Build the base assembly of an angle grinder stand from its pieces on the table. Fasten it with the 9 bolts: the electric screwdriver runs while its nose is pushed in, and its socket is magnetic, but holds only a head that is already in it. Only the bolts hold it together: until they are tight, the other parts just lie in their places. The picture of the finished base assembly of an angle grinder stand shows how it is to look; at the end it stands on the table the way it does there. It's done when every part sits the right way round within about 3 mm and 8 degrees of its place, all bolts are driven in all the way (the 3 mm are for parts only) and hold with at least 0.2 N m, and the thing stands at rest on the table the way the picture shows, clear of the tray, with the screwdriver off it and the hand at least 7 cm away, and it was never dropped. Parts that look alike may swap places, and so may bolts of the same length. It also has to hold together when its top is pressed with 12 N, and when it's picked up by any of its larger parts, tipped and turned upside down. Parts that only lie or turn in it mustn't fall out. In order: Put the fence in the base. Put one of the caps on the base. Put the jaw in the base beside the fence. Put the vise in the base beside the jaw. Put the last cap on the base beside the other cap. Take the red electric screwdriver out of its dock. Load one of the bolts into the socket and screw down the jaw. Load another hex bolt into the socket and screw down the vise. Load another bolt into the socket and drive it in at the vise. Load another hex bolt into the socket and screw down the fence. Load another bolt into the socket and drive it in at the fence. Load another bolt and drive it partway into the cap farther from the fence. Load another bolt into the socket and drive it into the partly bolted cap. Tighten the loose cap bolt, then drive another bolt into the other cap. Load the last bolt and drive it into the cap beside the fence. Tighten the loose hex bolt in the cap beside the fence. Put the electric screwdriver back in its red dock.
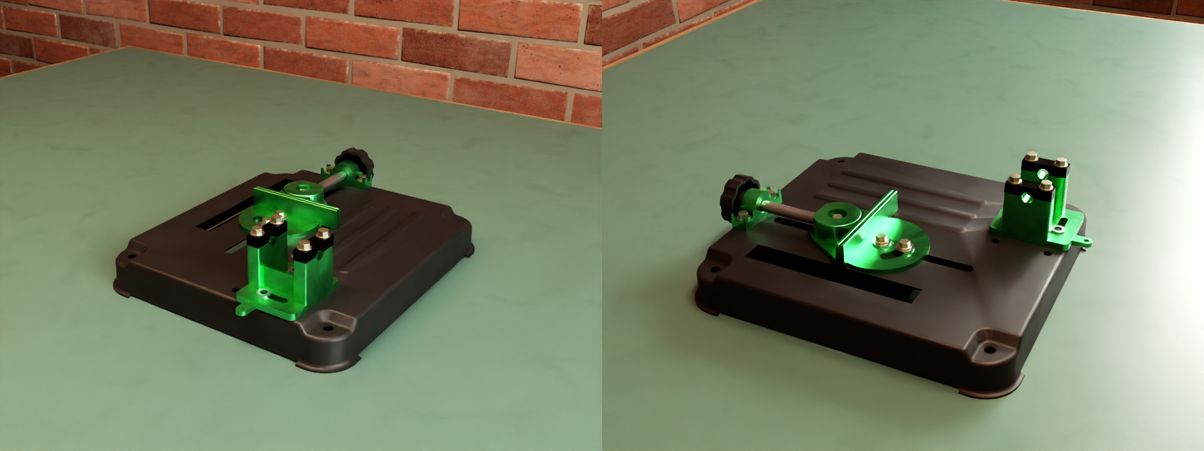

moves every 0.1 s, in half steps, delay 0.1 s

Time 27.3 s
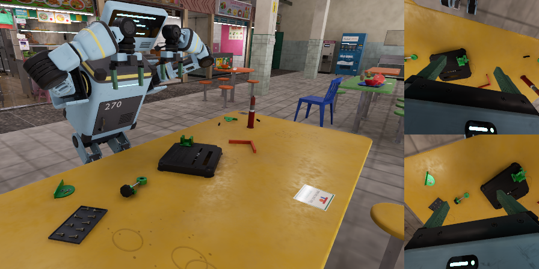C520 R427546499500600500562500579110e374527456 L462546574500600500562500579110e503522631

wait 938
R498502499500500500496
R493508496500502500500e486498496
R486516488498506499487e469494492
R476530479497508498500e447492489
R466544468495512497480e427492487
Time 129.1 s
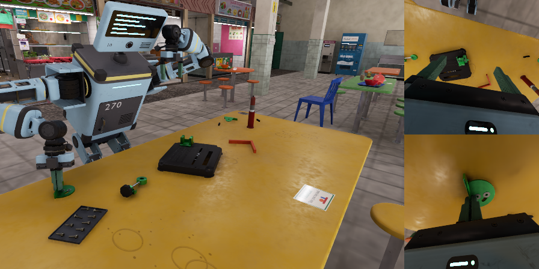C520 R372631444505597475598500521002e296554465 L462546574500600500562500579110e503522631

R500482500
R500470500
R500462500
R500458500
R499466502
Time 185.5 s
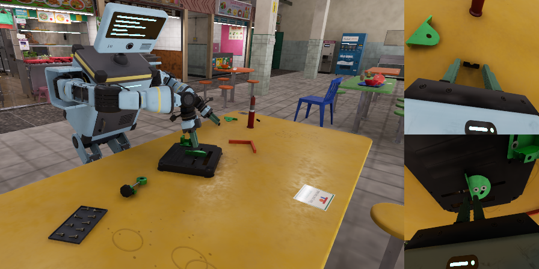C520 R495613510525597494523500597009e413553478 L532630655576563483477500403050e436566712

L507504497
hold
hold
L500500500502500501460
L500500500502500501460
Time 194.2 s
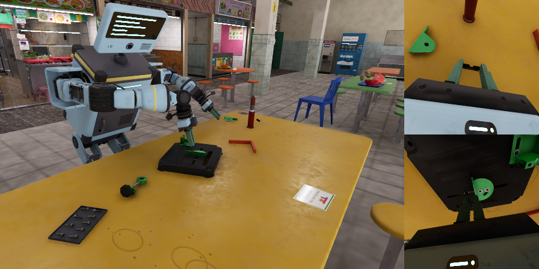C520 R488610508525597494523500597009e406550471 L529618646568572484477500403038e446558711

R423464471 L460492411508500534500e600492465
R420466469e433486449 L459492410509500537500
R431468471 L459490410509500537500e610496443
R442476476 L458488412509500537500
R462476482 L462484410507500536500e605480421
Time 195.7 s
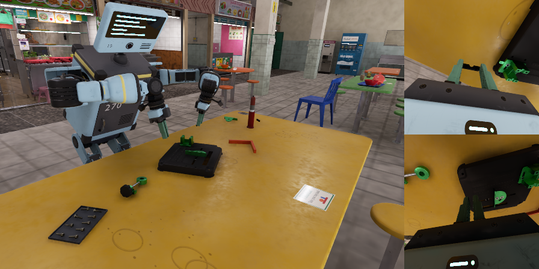C520 R463598498525597494523500597009e386544457 L496607573473596506477500403038e508550644

L463480411507500536500
L460484416507500533500e501510400
L454490421508500532500
L457502435507500526500
L463516454504500519500
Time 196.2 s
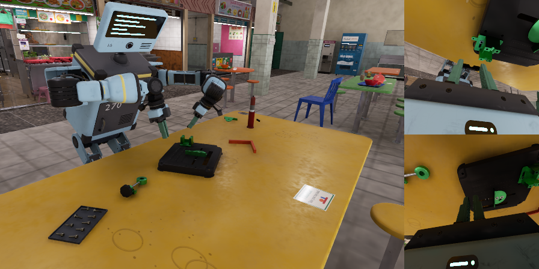C520 R463598498525597494523500597009e386544457 L484603550444582513477500403038e508554617

L473526475502500511500
L481530490501500506500e498514489
L489526498
L498518499
L503510499
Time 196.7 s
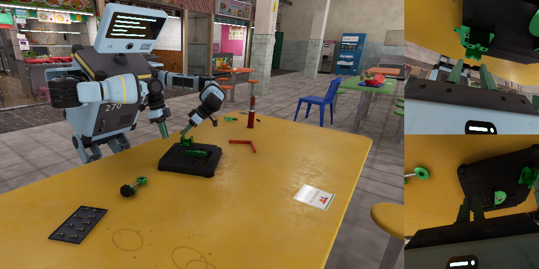C520 R463598498525597494523500597009e386544457 L479610545437577515477500403038e507559613

L502506501
L500504500
L500504500
L501502498
L501502498
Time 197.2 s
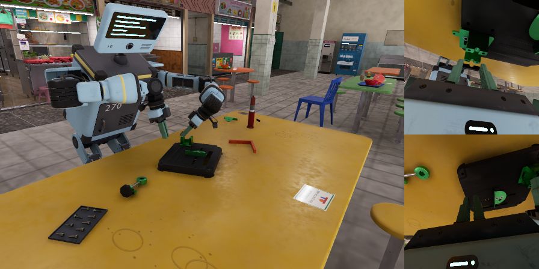C520 R463598498525597494523500597009e386544457 L479611544438577514477500403038e507559613

hold
hold
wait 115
L500504500
L502508501498500499500
L500510500
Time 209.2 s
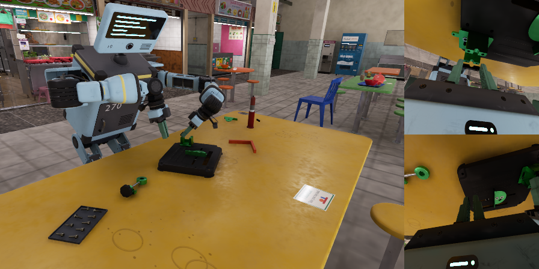C520 R463598498525597494523500597009e386544457 L479612544438577514477499403038e507560613

L500510500
L500508500
hold
hold
hold
L500502500
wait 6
L500502500500500500515
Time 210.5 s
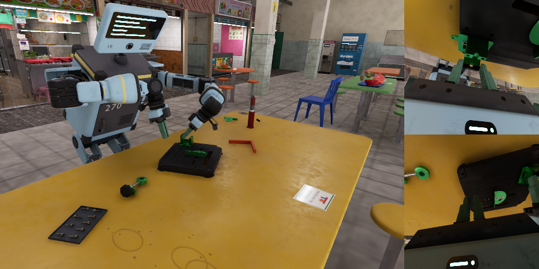C520 R463598498525597494523500597009e386544457 L479614544438577514477499403038e507561613

L500502500500500500506
hold
hold
hold
L503496499
L506492499
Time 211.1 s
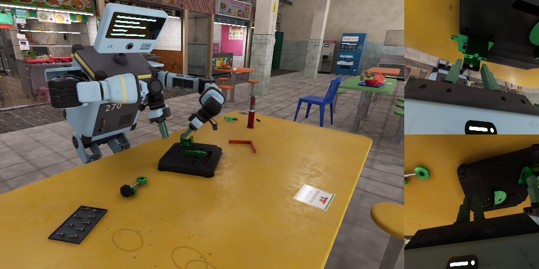C520 R463598498525597494523500597009e386544457 L479614544438577514477499403044e507561613

L511486498
L514480497
L514474497
L511472498
L507478500e501482498
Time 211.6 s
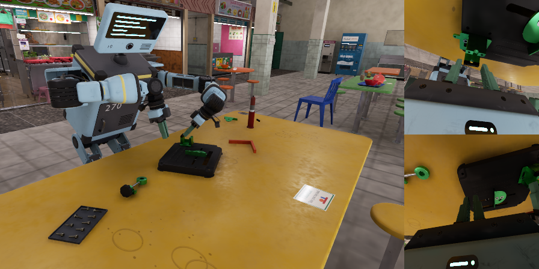C520 R463598498525597494523500597009e386544457 L482609544438577514477499403044e507559612

L506486499
hold
hold
L500498500
hold
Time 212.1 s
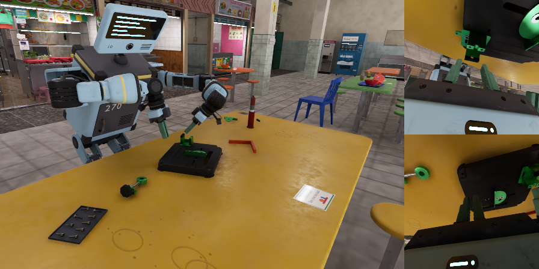C520 R463598498525597494523500597009e386545457 L483606544438577514477499403044e507556612

hold
hold
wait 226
L500500500500500500503
L503500507501496498500
L508498517501488498493
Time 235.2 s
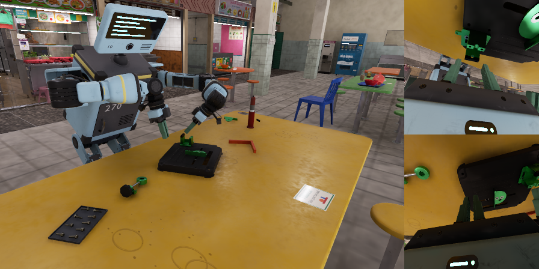C520 R463598497525597494523500597009e386545457 L483606544438577514478500402047e507556613

L518494531502478494500
L528490545504468491489
L537490560506458487500
L542492574507448486485e500478615
L547492581507444486500
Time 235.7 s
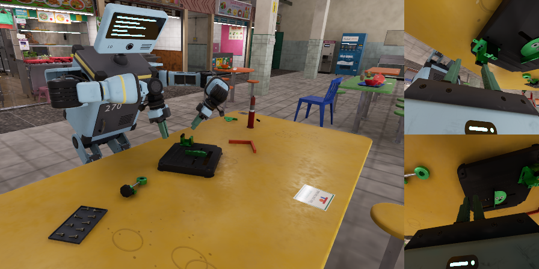C520 R463598498525597494523500597009e386545457 L492604558444583496513504401033e509553636

L552496585509444487494
L556498583509444487500e472488611
L556500583507444486496
L554502581508444484500
L552504585510444485496
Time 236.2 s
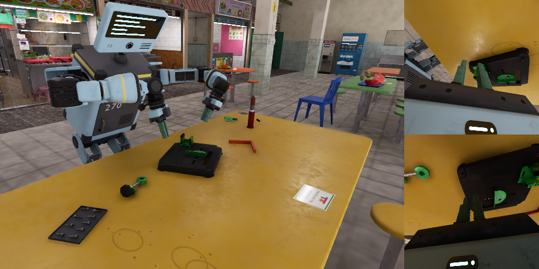C520 R463598498525597494523500597009e386544457 L505603579462590478559506419023e503550661

L552502585509446487500
L553502586507446486496
L553504586508444484500
L552506588508444484500
L551510589510444485500
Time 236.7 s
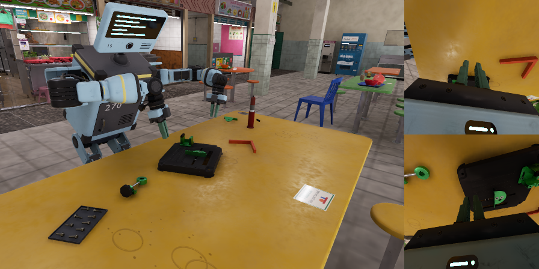C520 R463598498525597494523500597009e386544457 L521604606492596472594498467015e486553687

L554512589510444485500
L554514589508444484500
L553514590508444484503e458514534
L553512590508444484500
L555512591507444486497
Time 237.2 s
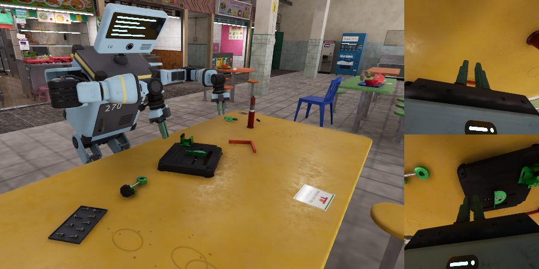C520 R463598498525597494523500597009e386545457 L534608628516597481598486514019e476555696

L553514593507446486500e475506517
Re500496500 L551518594510446485500
L548516594510444485500
L547516591508444484500
L546522590508446484500
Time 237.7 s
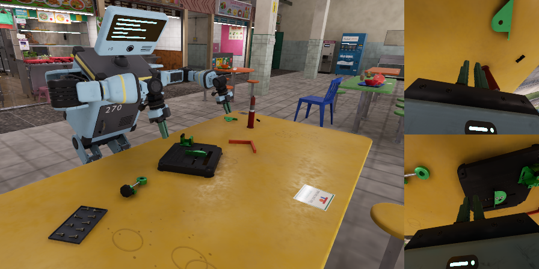C520 R463598498525597494523500597009e386544457 L549612657536593505571470564013e469556701

L544526589507448486500
L539528579508454488500
L532528564507464490500
L525526545504476493500
L518520527503484495500
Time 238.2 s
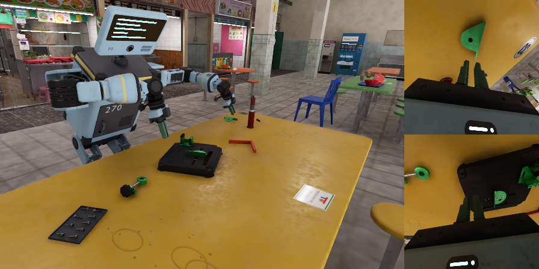C520 R463598498525597494523500597009e386544457 L559620676539589525538460583013e471556700

L511514512
L506508506
hold
L500502500
hold
hold
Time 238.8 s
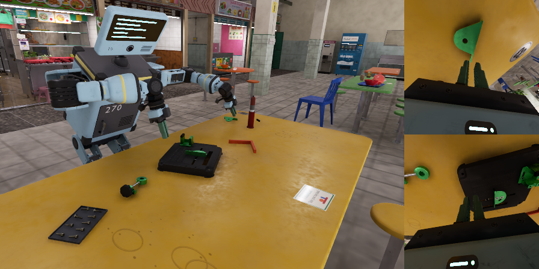C520 R463598498525597494523500597009e386544457 L561622678539588527535459584013e472556699

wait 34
L504504501
L506510502
L509520504
L513530509
L515532510
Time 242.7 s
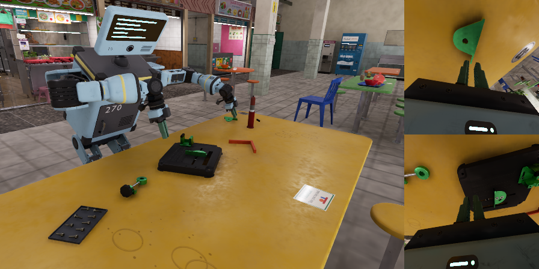C520 R463598498525597494523500597009e386544457 L563626679539588527535459584013e475557697

L513526506
L508516503
L505510503
hold
hold
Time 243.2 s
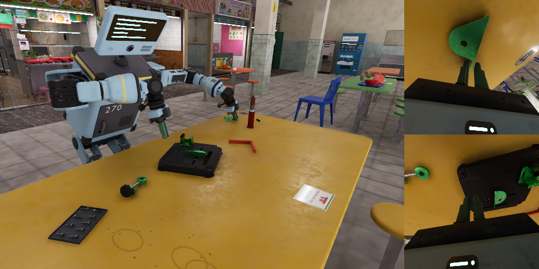C520 R463598498525597494523500597009e386544457 L565630681539588527535459584013e477557696

L500500500498500499487
hold
L500500500500500500500
hold
hold
L500498500
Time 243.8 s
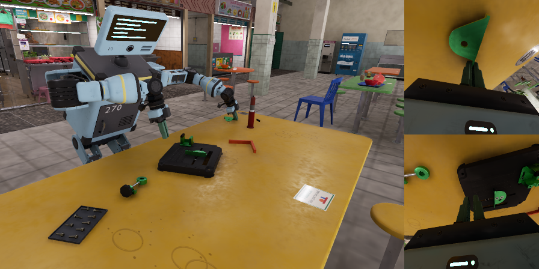C520 R463598498525597494523500597009e386544457 L565631681540588526535459584003e477557696

L500494500
L500484500
L500472500
L499464502
L499458502
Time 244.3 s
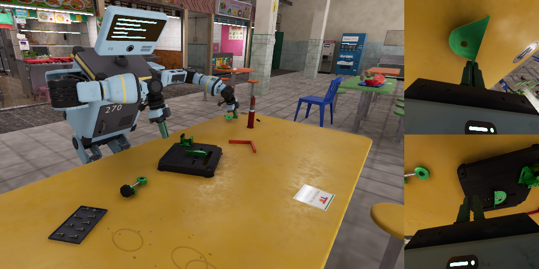C520 R463598498525597494523500597009e386544457 L565625681540588526535459584003e475556697

L500464500
L500476500
L500488500
hold
hold
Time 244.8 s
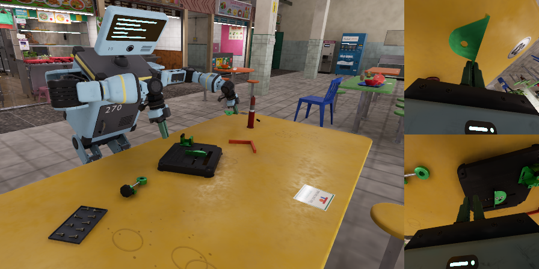C520 R463598498525597494523500597009e386544457 L565619681540588526535459584003e474556698

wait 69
R500500500500500500505
R500500500503502499500 L498498496501498503500
R499498502508504496500 L491498489501496503500
R498494503516510491500 L481496475500492507500
R497490505526516486507 L467492459501486513500
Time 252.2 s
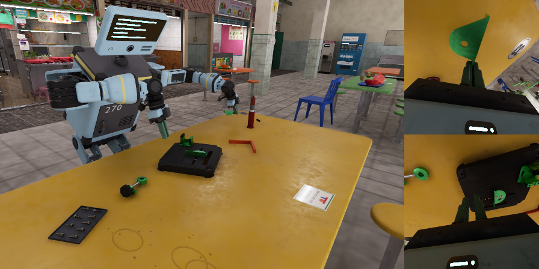C520 R463598498527596498525495597014e383546455 L563619679537589528534459585003e475556697

R498488506538520482500 L457486442501480517500
R497486508545524479507 L449484432500474522500
R497484508551526481500 L442484425501472524500
R499480509555526482506 L437484422502470526500
R497480508557524483500e438538485 L437484422501470527500
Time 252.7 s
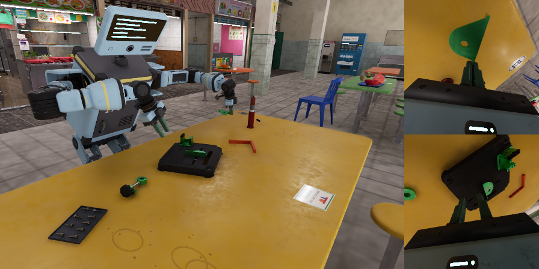C520 R463594500545585527541453578033e368556449 L550615662514593533521464591003e483557690

R496480509558522485505 L439484421499470526500e539500459
R494478508560518489500 L440482420501470524500
R494476506560516492500 L440482417501470524500
R494482506561514495500 L438486416501472527500
R494476508563510496500 L437484415499470526500e534500453
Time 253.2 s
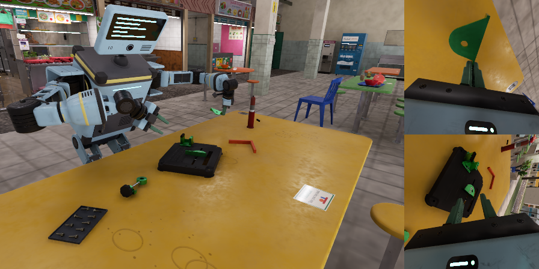C520 R461588502561555557546417532039e353567448 L533610639483593533503467594003e494558678

R493476507563506499500 L437482415499470526500
R492476504562504500505 L438478416499470526500
R491476503562500500500 L438478416499470526500e524500456
R489476505564496502497 L438478416499470526500
R494476508558494503500 L439478414501470524500
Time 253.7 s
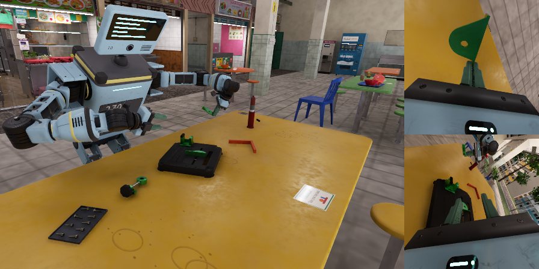C520 R459581503564515576547414478042e348582451 L516605616453585525485465593003e501558666

R502478516548492503500 L441480415501470524500
R507482522537494503500 L441480415499470526500e516502465
R511486524523496501500 L442480414499470526500
R511492519513496499500 L443478412499470526500
R512494515506498499500 L445478413498470525500
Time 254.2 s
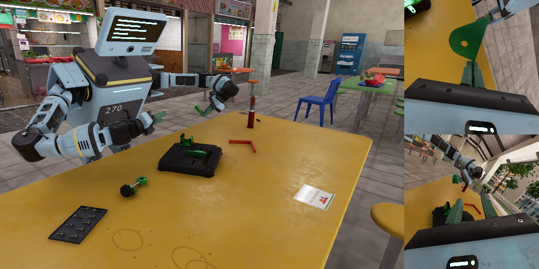C520 R460576508560489579551429452041e352593455 L500599593430571509469459586003e505559656

R508500510 L443480412499468526500
L442478411501468524500e507506471
L441476408499470523500
L442474406498470525500
L444476407499468526500
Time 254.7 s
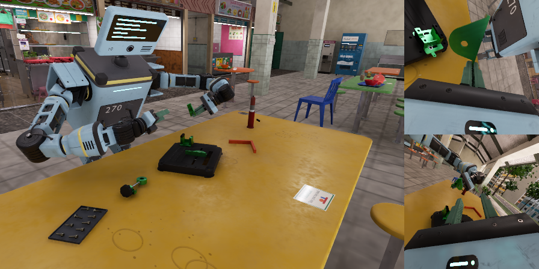C520 R461575509560487579551429451041e353593455 L486593571417556490458451576003e507561649

L446476411499468526500e505510474
L446476411501468524500
R500500500 L444476410499468523500
L446476411499470523500e499534473
L449478414498470525500
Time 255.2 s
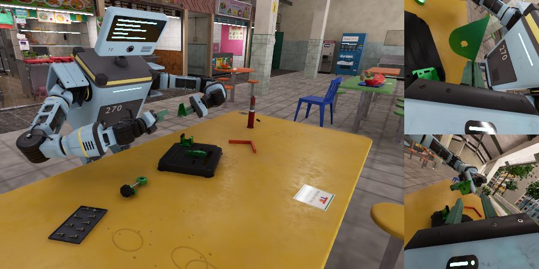C520 R462576509560487579551429451041e353593455 L471587546413536466451440563003e508565641

L457480421499472523500
L465482434499476519500
L477486451498482513500
L487492470499486509500
L492496483
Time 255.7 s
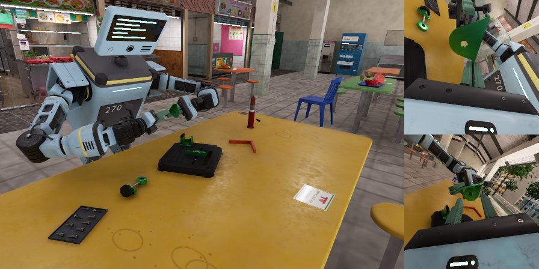C520 R462576509560487579551429451041e353593455 L460581527418519447451430552003e508572633

hold
hold
hold
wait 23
R501500503
R506498509
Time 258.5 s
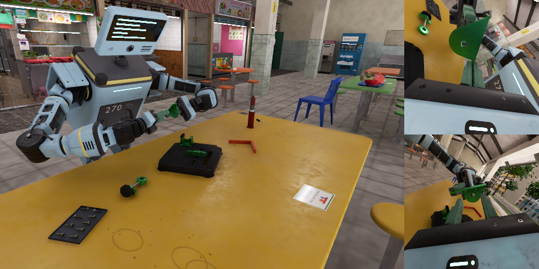C520 R462576509560487579551429451041e353593455 L459581525419518445450430551003e508572633

R512498518
R519496525
R523496530
R520496528
R516496520
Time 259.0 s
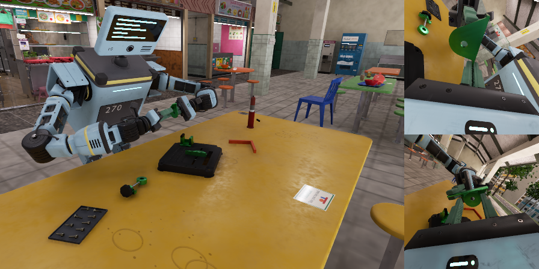C520 R466575515559487579551429451041e359594456 L459581525419518445450430551003e508572633

R509496511
R505498503
R502500501
hold
R500500500498500499460
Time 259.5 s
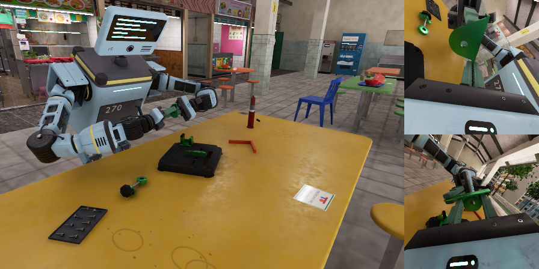C520 R468574518560487579551429451041e361593457 L459581525419518445450430551003e508572633

hold
hold
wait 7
L500500500500500500514
L500500500500500500510
hold
